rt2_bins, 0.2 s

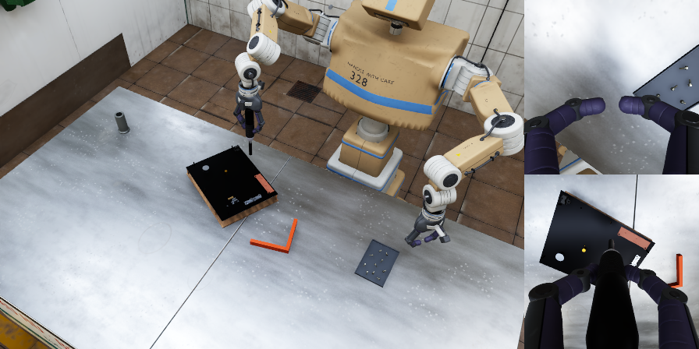R 475 -275 271, 1 1 -100, -1 100 1, 22, tips 0 -20 145, 0 19 146. L 460 360 96, -1 7 -100, 79 -61 -5, 13, tips 0 15 129, 0 -14 129. Base. Camera 1356 361 1270, -55 -37 -75, -55 83 0

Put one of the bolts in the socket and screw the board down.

0 128 128 128 128 128 128 240 128 128 128 128 128 128 140 99 127 122 128 118 222 128 127 128 128 128 128 128 128 128
